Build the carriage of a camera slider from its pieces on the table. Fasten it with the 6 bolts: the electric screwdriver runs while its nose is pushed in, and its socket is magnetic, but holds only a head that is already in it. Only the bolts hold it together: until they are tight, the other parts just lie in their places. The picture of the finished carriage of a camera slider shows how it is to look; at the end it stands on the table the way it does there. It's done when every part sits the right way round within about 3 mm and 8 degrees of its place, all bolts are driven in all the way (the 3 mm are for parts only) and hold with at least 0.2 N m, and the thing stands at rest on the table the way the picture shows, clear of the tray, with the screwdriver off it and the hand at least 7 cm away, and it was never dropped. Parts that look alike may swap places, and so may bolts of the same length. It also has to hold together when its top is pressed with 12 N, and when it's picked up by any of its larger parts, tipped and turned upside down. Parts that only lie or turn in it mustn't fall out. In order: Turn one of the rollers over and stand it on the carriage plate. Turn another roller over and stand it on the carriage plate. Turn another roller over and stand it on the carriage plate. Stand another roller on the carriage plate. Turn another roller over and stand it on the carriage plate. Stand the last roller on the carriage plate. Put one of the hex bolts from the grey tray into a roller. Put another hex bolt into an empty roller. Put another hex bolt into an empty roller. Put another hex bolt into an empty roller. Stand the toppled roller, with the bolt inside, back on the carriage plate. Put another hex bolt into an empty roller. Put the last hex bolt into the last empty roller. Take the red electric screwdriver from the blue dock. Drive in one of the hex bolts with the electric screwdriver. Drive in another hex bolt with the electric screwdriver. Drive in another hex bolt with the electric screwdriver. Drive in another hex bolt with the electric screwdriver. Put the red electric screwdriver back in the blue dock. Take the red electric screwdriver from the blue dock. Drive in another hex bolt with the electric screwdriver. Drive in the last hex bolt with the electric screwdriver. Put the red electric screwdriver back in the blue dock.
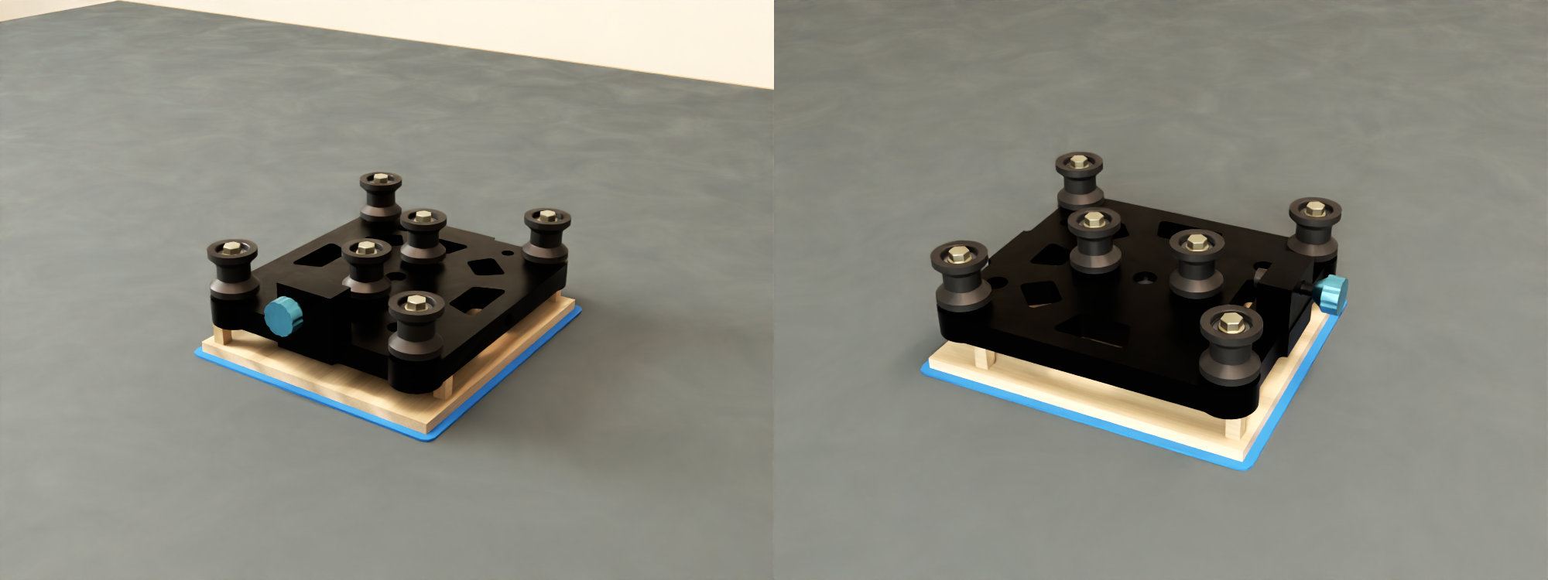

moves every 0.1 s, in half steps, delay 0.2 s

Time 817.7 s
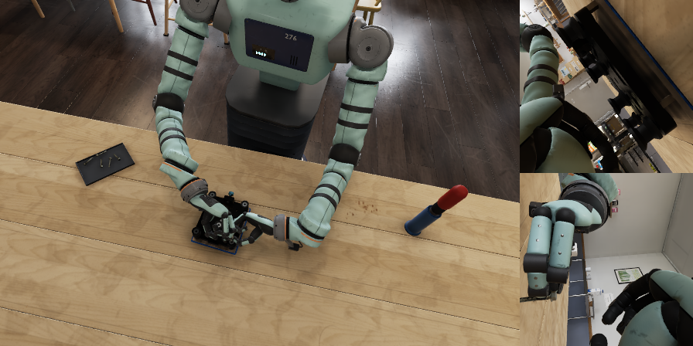C557 R492666310510562422581450471005t515526590i515552592m505537562e446667418 L497677317419525447554500416000t515467590i516455591m506462555e579674382

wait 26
L501498502
L501500502
L501502502e503498497
L501504502
L501504502
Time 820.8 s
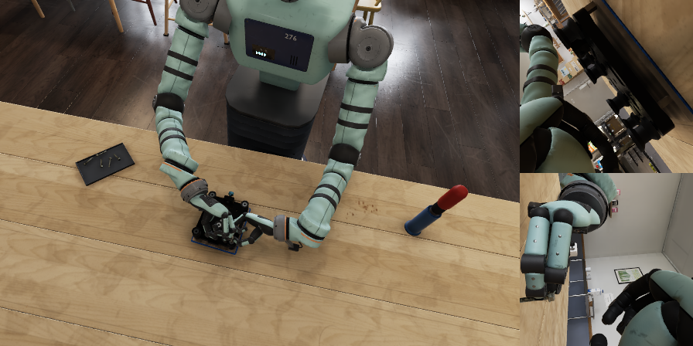C557 R492666310510562422581450471005t515526590i515552592m505537562e446667418 L497677317419525447554500416000t515467590i516455591m506462555e579674382

L501502502
hold
hold
hold
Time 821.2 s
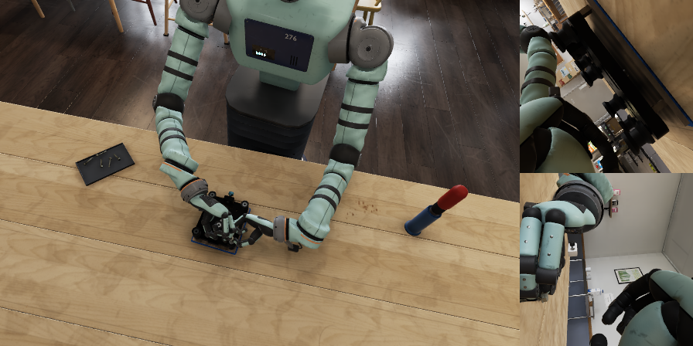C557 R492666310510562422581450471005t515526590i515552592m505537562e446667418 L498679317419525447554500416000t515467590i516455591m506462555e580674382

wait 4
L501498502
L501500502
L499502503
L499504503
L502504504
